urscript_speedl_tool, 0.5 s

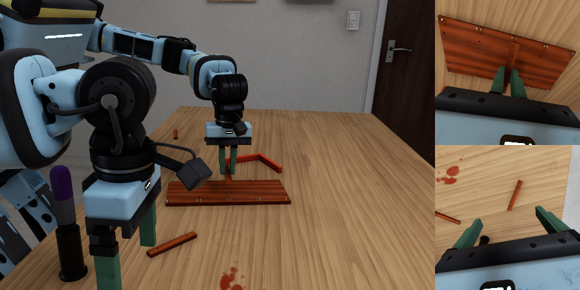R -99 279 370, 0 100 0, -13 0 -99, 110. L 29 362 871, 0 100 0, -100 0 -6, 14. Base. Camera 431, 0 32 95, 100 -1 0

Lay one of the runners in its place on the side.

speedl(in_tool([0.000, 0.000, 0.000, 0.00, 0.00, 0.00]), a=5) # right
rq_move(0) # right
speedl(in_tool([-0.001, 0.000, 0.061, 0.00, 0.00, 0.00]), a=5) # left
rq_move(255) # left
set_base([0.000, 0.000, 0.000])
